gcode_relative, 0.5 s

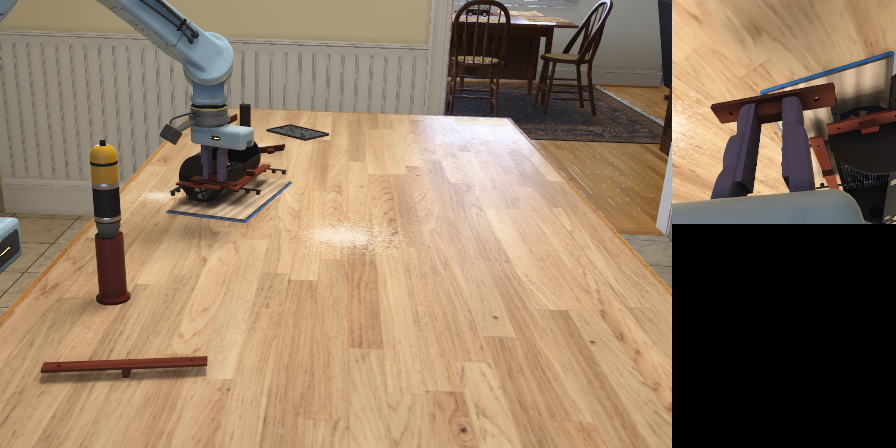R 561 160 103, 0 0 -100, -94 35 0, 17. Base. Camera 822 -1148 488, -3 94 -34, 100 4 3

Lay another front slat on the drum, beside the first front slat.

G91 G1 X-50.7 Y69.3 Z-17.0 A-0.2 B-0.2 C6.3 S15.7
